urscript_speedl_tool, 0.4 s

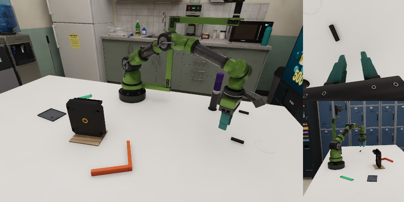R 301 376 535, 1 100 0, -64 1 -77, 35. Camera 468, 1 47 89, 100 -3 0

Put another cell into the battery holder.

speedl(in_tool([0.082, -0.084, 0.094, -0.01, 0.00, -0.25]), a=5)
rq_move(173)
